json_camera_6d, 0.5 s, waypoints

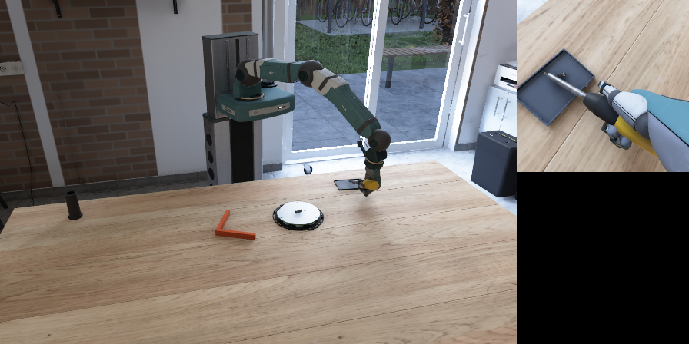R 361 84 1581, -65 68 33, 75 52 41, 0, tips 63 97 79, 22 33 74, 5 30 71. Base. Camera 803, -1 -89 -45
{"arm": {"position": [0.361, 0.084, 1.581], "rotation": [-0.107, -0.516, 0.850, 0.753, 0.515, 0.408], "gripper": 0.000, "thumb": [0.063, 0.097, 0.079], "index": [0.022, 0.033, 0.074], "middle": [0.005, 0.030, 0.071]}, "base": [0.000, 0.000, 0.000]}

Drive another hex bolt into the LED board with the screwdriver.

{"arm": {"position": [0.353, 0.047, 1.552], "rotation": [-0.107, -0.514, 0.851, 0.757, 0.512, 0.405], "gripper": 0.000, "thumb": [0.065, 0.096, 0.080], "index": [0.022, 0.035, 0.065], "middle": [0.005, 0.036, 0.059]}, "base": [0.000, 0.000, -0.001]}
